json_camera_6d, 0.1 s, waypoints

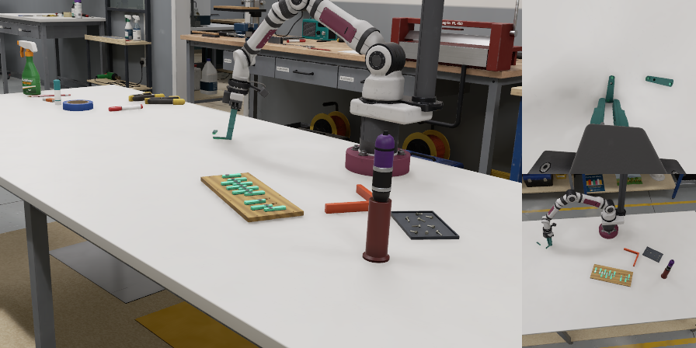R -99 -122 2015, -20 94 27, -2 -28 96, 13. Camera 1213, 2 -96 -27
{"arm": {"position": [-0.099, -0.122, 2.015], "rotation": [-0.980, -0.184, -0.070, -0.017, -0.276, 0.961], "gripper": 0.013}}

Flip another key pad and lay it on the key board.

{"arm": {"position": [-0.097, -0.141, 2.006], "rotation": [-0.980, -0.183, -0.073, -0.020, -0.279, 0.960], "gripper": 0.010}}
